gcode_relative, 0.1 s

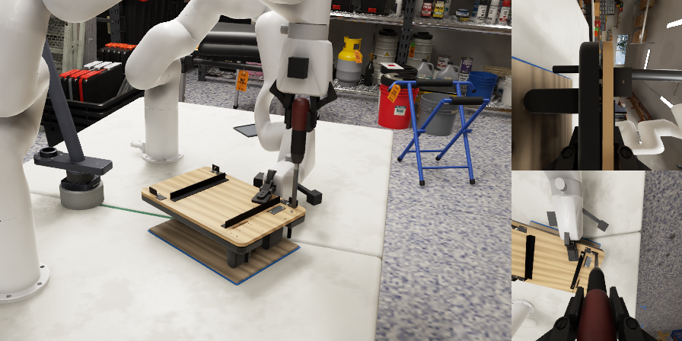R 514 -20 288, 2 -11 -99, 99 -13 4, 34. L 447 -18 82, -14 -99 -2, -1 -2 100, 24. Camera 670 -1010 610, -22 89 -40, 96 26 5

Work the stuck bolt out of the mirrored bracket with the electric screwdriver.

T1 G91 G1 X0.0 Y0.1 Z0.0 A0.0 B0.0 C0.0 S0.6
T2 G91 G1 X0.0 Y0.1 Z0.0 A0.0 B0.0 C0.0 S0.3
